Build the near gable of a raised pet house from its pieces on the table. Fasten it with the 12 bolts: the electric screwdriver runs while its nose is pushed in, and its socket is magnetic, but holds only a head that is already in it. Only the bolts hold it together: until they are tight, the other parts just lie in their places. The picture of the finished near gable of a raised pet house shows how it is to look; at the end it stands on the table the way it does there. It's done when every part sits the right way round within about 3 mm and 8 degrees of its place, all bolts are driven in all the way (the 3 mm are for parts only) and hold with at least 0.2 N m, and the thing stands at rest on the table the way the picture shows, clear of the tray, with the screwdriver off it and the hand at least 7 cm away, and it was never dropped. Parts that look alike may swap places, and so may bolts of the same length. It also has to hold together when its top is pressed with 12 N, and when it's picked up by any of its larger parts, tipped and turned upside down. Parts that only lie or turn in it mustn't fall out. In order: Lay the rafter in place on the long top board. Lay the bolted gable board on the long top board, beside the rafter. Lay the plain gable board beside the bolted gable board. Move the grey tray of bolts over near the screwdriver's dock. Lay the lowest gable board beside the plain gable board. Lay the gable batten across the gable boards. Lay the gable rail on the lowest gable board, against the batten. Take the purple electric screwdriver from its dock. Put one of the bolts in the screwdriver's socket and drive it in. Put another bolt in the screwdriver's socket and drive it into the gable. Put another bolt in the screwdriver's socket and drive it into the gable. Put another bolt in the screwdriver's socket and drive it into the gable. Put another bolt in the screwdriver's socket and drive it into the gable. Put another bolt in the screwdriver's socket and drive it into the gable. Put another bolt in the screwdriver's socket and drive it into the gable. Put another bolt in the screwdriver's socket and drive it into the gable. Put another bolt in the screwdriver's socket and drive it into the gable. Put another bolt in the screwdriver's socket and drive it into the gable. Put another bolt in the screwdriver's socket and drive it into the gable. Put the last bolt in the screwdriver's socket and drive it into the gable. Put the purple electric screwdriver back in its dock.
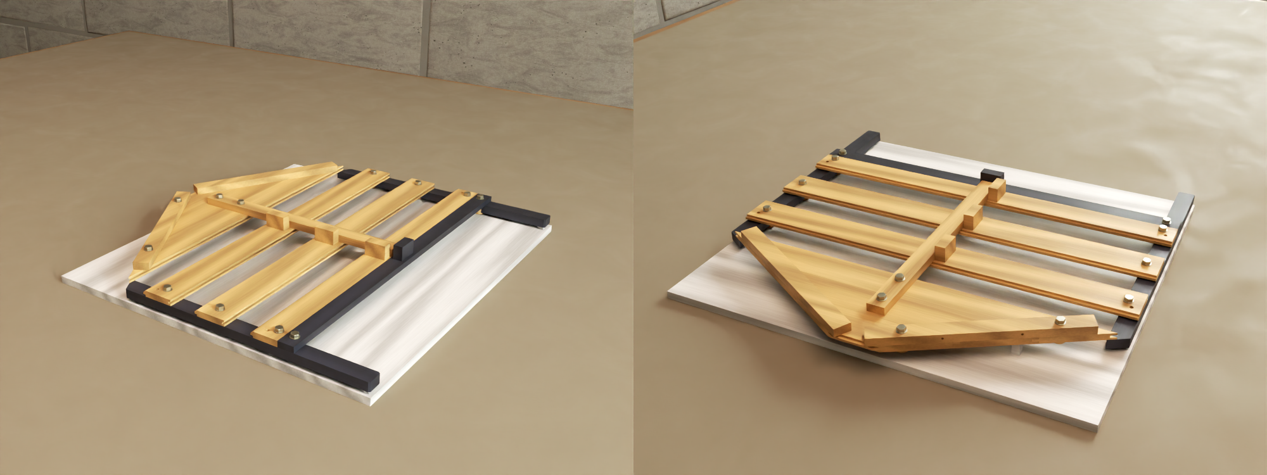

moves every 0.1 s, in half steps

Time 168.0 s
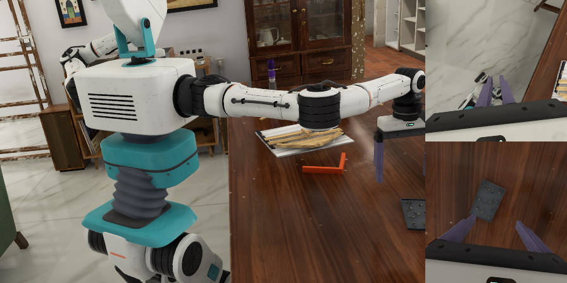C522 R611641491500600500400500505116e546570453 L428600637500600500592500539020e357558639

R558536441501550498500
R543536457500536500500
R522536479498518499500
R508530496500506497500
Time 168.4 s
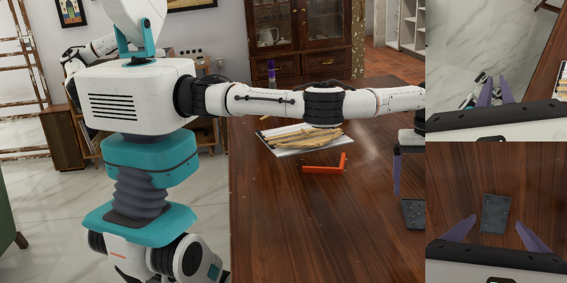C522 R618649483499600500404500527116e549570457 L428600637499600500592500539020e357558639

R503514500500502497500
hold
hold
R499500502
hold
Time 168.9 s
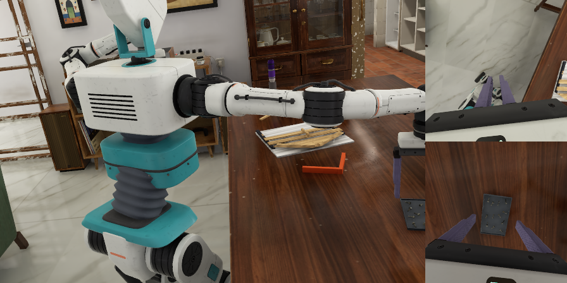C522 R619650483500600500404501528116e549570457 L428601637499600500592500539020e357558639

hold
hold
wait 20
R503514503
R505532504
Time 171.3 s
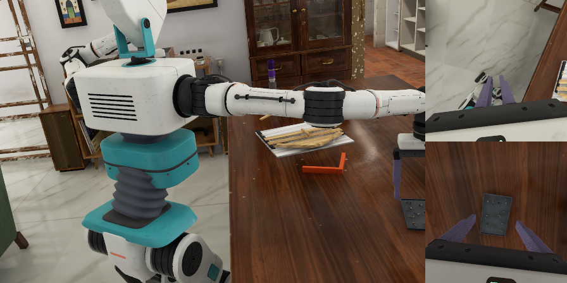C522 R619652484501600500404501528116e549570457 L428600637499600500592500539020e357558639

R506544502500498500500
R503546503
R502540501
R502532501
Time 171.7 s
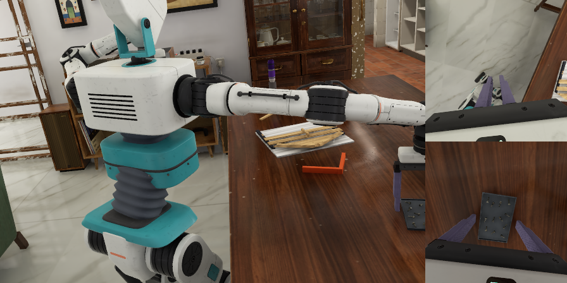C522 R620662484500600500404500527116e552571460 L428600637499600500592500539020e357558639

R502518501
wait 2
R500500500
hold
R500502500
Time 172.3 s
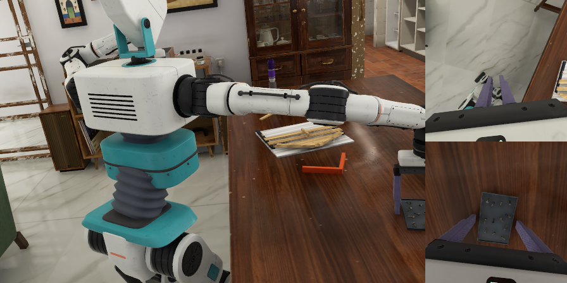C522 R620663484500600500404500527116e552571461 L428600637499600500592500539020e357558639

R500504500
R500506500
R500506500
R500504500
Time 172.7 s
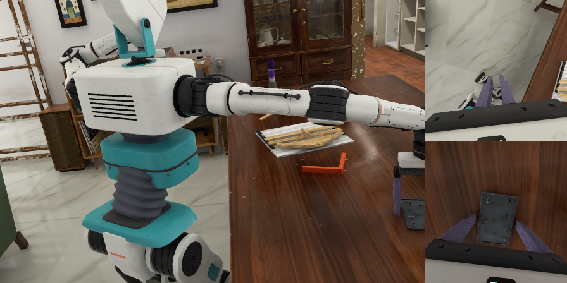C522 R620664484500600500404500527116e552571461 L428600637499600500592500539020e357558639

R500504500
R500506500
R500500500
hold
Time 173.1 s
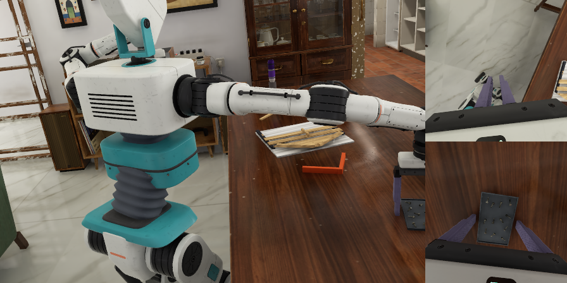C522 R620664484500600500404500527116e552571462 L428601637499600500592500539020e357558639

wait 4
R500500500500500500460
R500500500500500500460
R500500500500500500460
hold
R500500500500500500460
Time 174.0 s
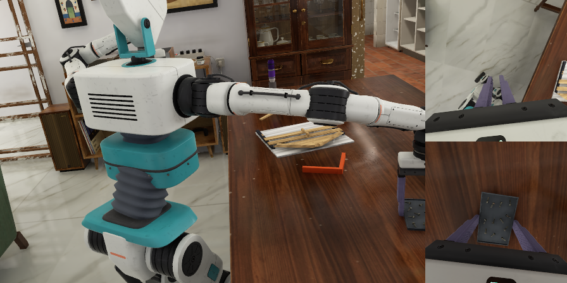C522 R620664484500600500404500527096e552571462 L428600637499600500592500539020e357558639

R500500500500500500490
R500500500500500500490
R500500500500500500490
hold
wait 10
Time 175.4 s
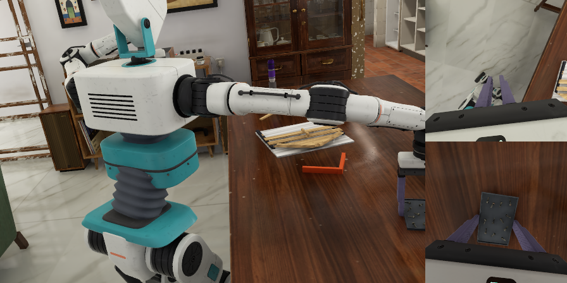C522 R620664484500600500404500527096e552571462 L428600637499600500592500539020e357558639

hold
hold
R503484500
R503460500
R502436507500496500500
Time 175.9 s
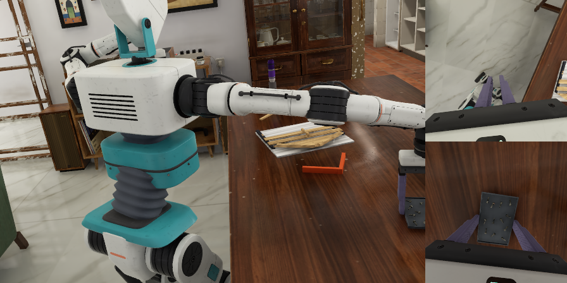C522 R620662484500600500404500527096e552571461 L429600637499600500592501539020e357558639

R497434513500490500500
R490452528500482500500
R484470541501472498500
R479480555503462500500
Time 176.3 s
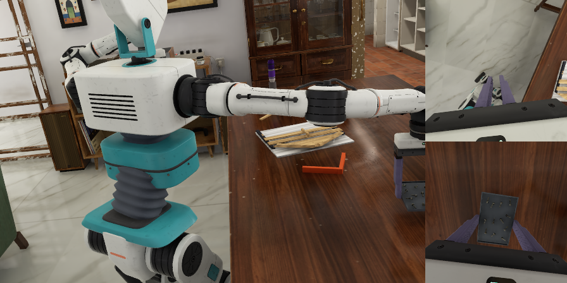C522 R618652489500600500401501513096e551570459 L428600637499600500592501539020e357558639

R476486558502458501500
R475490562500458500500
R475492562500456500500
R475490562500456500500
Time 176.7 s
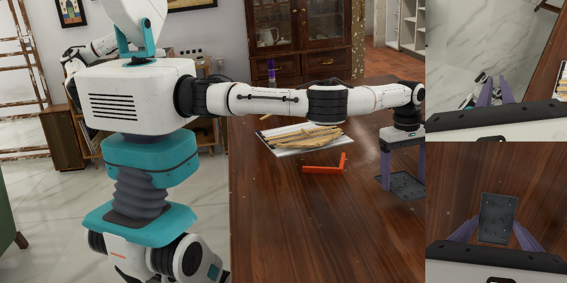C522 R613651502500600500402500480096e552570461 L428600637499600500592501539020e357558639

R475490562500458500500
R476492561500458500500
R476492561502456501500
R476492561502456501500
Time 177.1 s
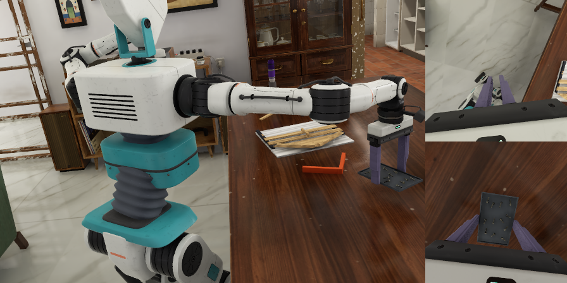C522 R608650516500600500414500449096e554571465 L428600637499600500592501539020e357558639

R476490561500456500500
R478490559500456500500
R478490559500458500500
R476490558501458498500
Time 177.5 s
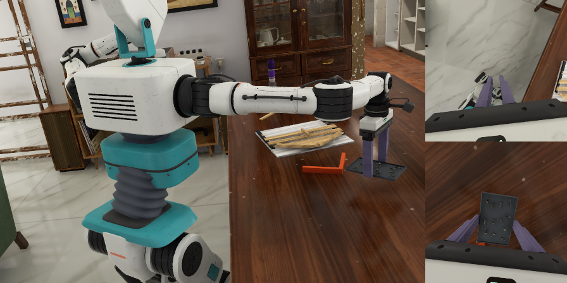C522 R603650529499600500436499423096e557572470 L428600637499600500592501539020e357558639

R476492561501456498500
R476492561500456500500
R477492564500458500500
R476490561502458501500e514498540
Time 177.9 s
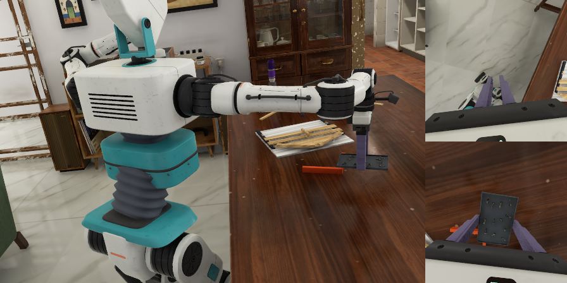C522 R598649542500600499465499406096e561574478 L428601637499600500592501539020e357558639

R476490558502456501500
R476492558501456498500
R475492559501456498500
R475488559501458498500e510500544
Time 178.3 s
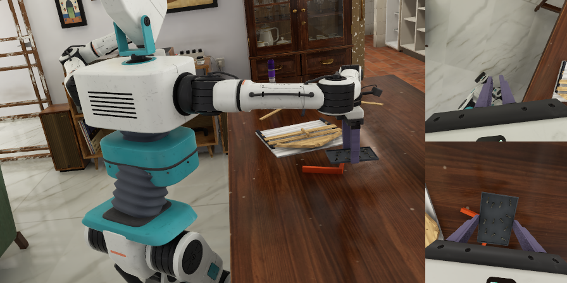C522 R593649555500600500499500400096e563574487 L428601637499600500592501539020e357557639

R476488561500458500500 Le503506500
R476490561500456500500e511498550
R478490559500456500500
R479484560501458498500
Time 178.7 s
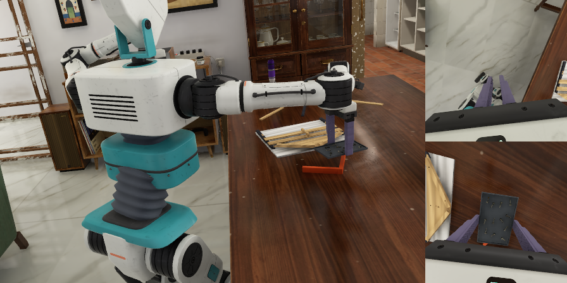C522 R588648569500600499532499405096e565574497 L428601637499600500592501538020e357558639

R473492558500458500500
R475492562503456500500
R478490562503456500500
R476488561501458498500
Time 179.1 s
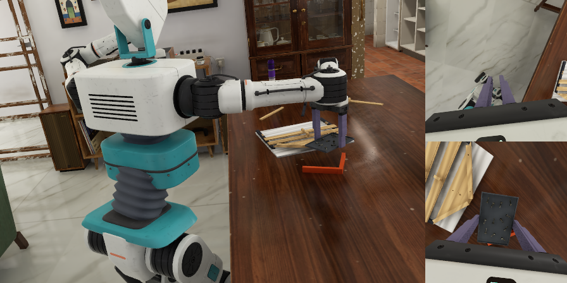C522 R583647582500600500562500421096e565575509 L428601637499600500592501539020e357558639

R478490559500458500500
R479494555500460500500
R484502549501464498500
R489514532501474498500
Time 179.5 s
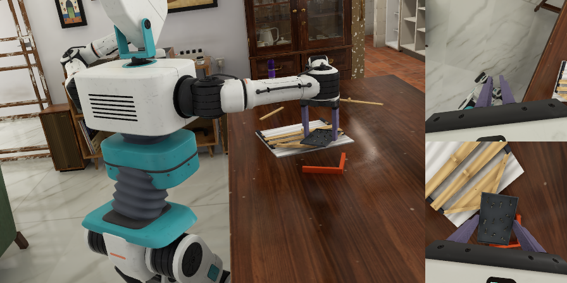C522 R578647594500600499583500444096e564576521 L428601637499600500592501539020e357558639

R495524516500488500500
R499518504
R499504502
R500494500501500498500
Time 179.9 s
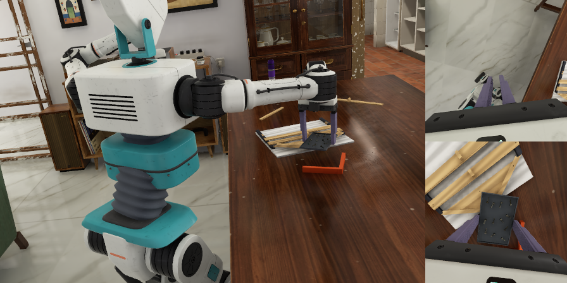C522 R578652597500600499586500449096e563577523 L428601637499600500592501539020e357558639

hold
hold
R499492502 B500500503
R494492511500498500500 L490500500500498500500 B500500512
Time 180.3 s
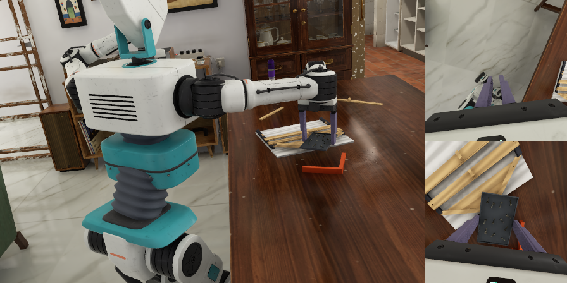C522 R578652597500600500586500449096e563577523 L428601637499600500592501539020e357558639

R484492529500494500500 L477500500500494500500 B500500526
R471492548500490500500 L463500498500490500500 B500500541
R463492558500488500500 L454500496500490500500 B500500553
R461492554501488498500 L454500493500490500500 B500500562
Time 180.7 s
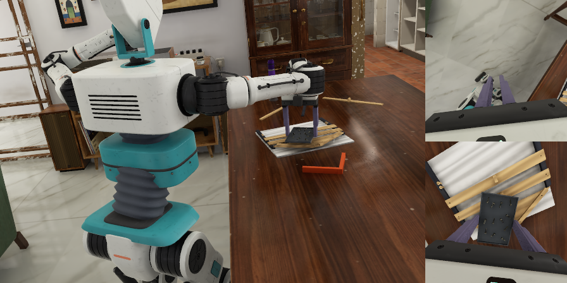C522 R563652622499600499594500465096e558578547 L408601635499600500584501554020e338559626

R467492543501490498500 L462498490500490500500 B500500568
R473492530501494498500 L472498490500492500500 B500500571
R480492518501496498500 L482500493500496500500 B500500571
B500500567
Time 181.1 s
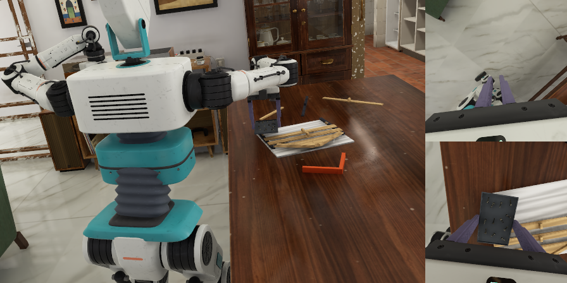C522 R532652654501600499600499491096e545578580 L380601626499600500566500575020e314561600

R505492497 L503500500 B500500560
R520494485500504500500 L513500506500504500500 B500500551
R533494478500508500500 L523500513500508500500 B500500539
R542494470502510501500 L530498517500510500500 B500500525
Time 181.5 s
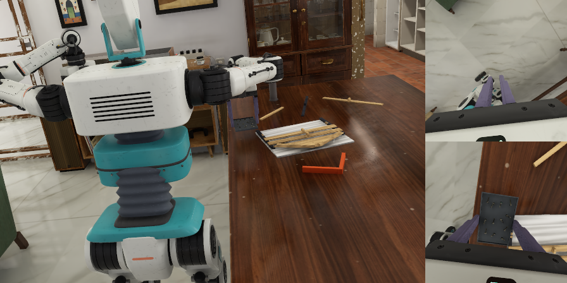C522 R514652666501600499600499505096e538578596 L367601618500600500556500583020e306560583

R553494466502512501500 L535498521500510500500e525486533 B500500511
R557494464499512502500 L538500523500510500500 B505500502
R545494470499510502500 L533500519500510500500 B514500499
R525496482 L520502514500506500500 B526500499
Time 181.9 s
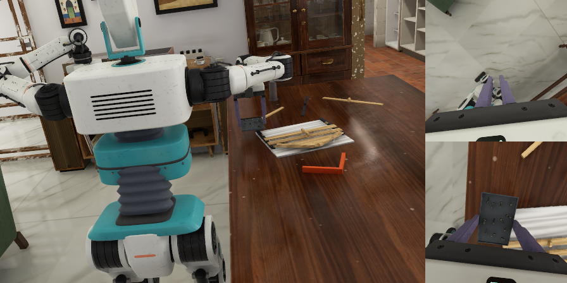C522 R523652663500600500600500498096e546577592 L373600624499600500561501579020e310558591

R509496495 L506502508 B537500500
B546500501
B553500501
R500494500 L500500500 B558500500
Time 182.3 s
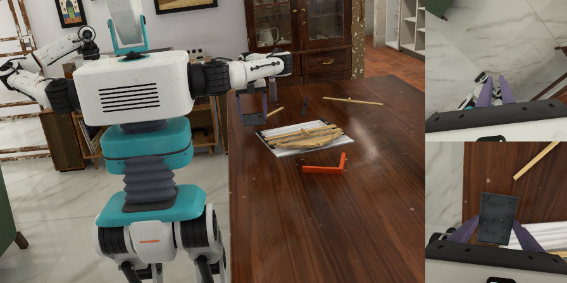C522 R525652682500600500600500498096e548577610 L374601644499600500561500579020e311558611

B562500500
B565500500
B566500500
B564500500
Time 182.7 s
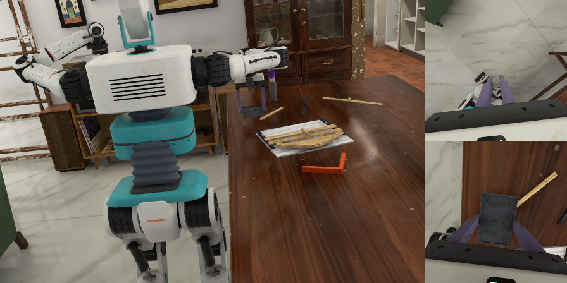C522 R526652710500600499600500498096e549577638 L376601672499600500561500579020e313558639

B560500500
L500498497 B554500500
R498492499501502498500 B547500500
B539500500
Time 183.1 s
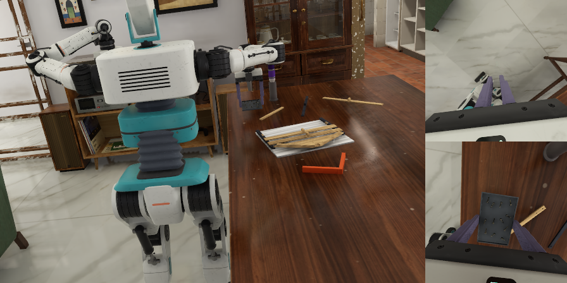C522 R527652735500600499600500497096e550577663 L377601697499600500561501579020e314558663

B529500500
R500492497 B519500500
hold
hold
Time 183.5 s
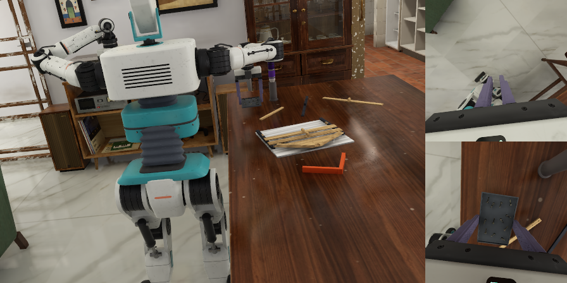C522 R527652744501600499600499497096e550577672 L377601706499600499561501579020e314558673

hold
hold
hold
hold
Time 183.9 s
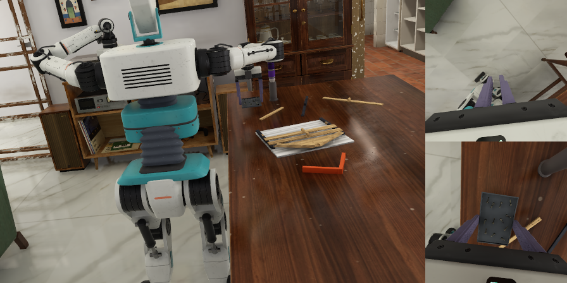C522 R527652743501600500600499497096e550577671 L377601705499600500561501579020e314558672

hold
hold
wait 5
R498504499
R498518499
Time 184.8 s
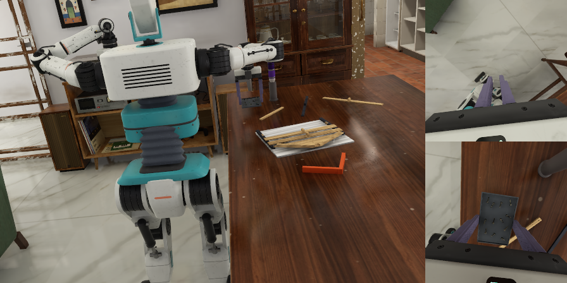C522 R527653743501600500600499497096e550578672 L377601705499600500561500579020e314558672

R500528497
R501528498
R501526498
R500520500
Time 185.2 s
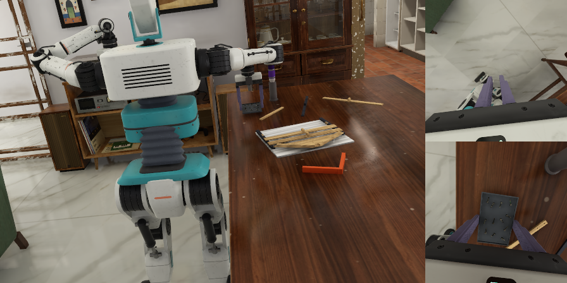C522 R527660743501600500600499497096e550581672 L377601705499600500561500579020e314558672

R500510500
hold
hold
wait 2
R498496499
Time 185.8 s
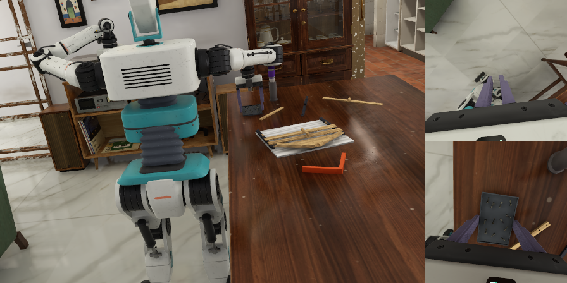C522 R527662743501600500600499497096e549581672 L377601705499600500561500579020e314558672

R498498499
R500500500
R500500503
R499500502
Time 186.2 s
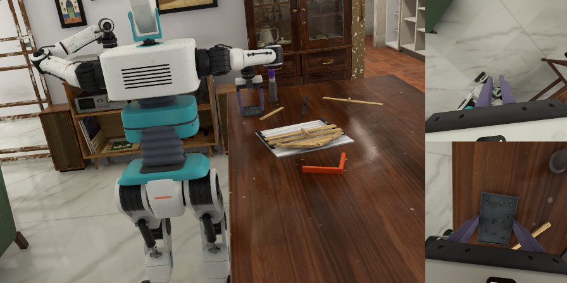C522 R527664743501600500600499497096e549582672 L377601705499600500561500579020e314558672

R498500499
R498500499
R500500500
R500494500
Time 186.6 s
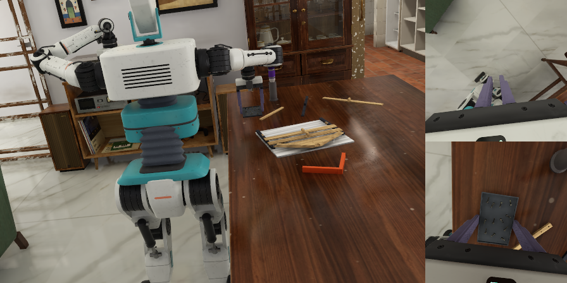C522 R527664743500600500600500497096e549582672 L377600705499600500561500579020e314558672

hold
hold
hold
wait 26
R500500500500500500516
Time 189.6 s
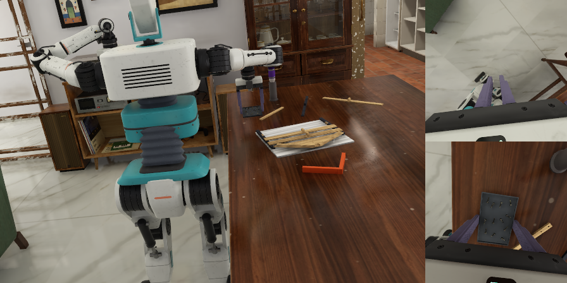C522 R527664743500600500600500497096e549582672 L377601705499600500561500579020e314558672

hold
hold
hold
R500502497
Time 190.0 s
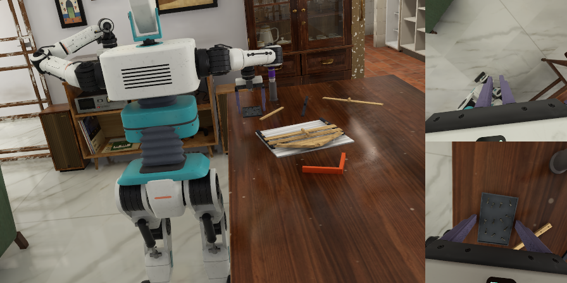C522 R527664743500600500600500497112e549582672 L377601705500600500561500579020e314558672

hold
R500492500
R500474500
R505456497500502500460
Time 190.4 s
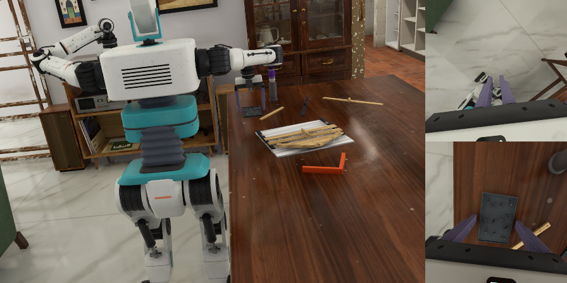C522 R527662743500600500600500497112e549581672 L377601705500600500561500579020e314558672

R513448490500502500460
R531456474501504498460
R553474453503510500460
R570490436503514500460
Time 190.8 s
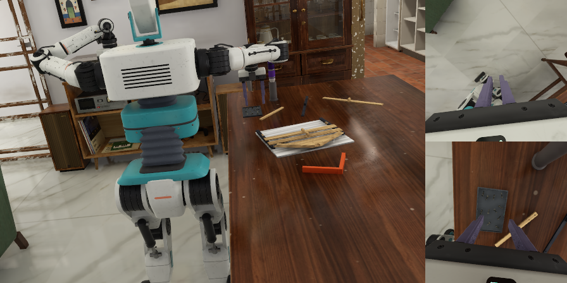C522 R534653738501600502600499493072e556577665 L377601705500600500561500579020e314558672

R576496433503514500460
R576494433504514501460
R572492430504514501472
R574490428503512500500
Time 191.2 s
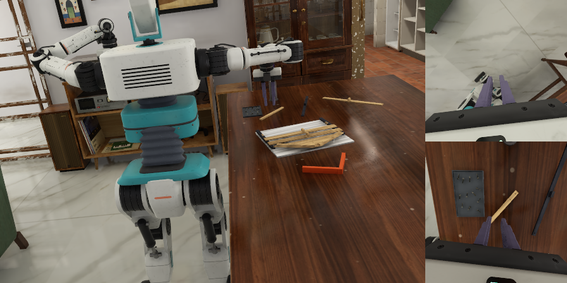C522 R551651722501600505598500482027e567575646 L377601705500600500561500579020e314558672

R576492433503512500500
R576496433503514500500
R578496432504514498500
R578494432504514498500
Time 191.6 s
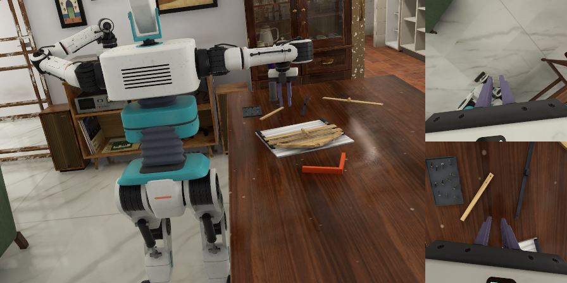C522 R568650707503600508596500473027e571572627 L377601705500600500561500579020e314558672

R577496431503514500500
R578496432503514500500
R580494433503514497500
R578494432503514497500
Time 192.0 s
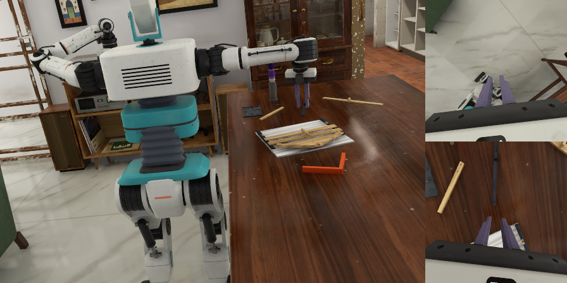C522 R585649693505599511593500462027e571569611 L377600705500600500561500579020e314558672

R577494431504514498500e491494441
R578492429504514498500
R577492431504512498500
R578492429503512497500
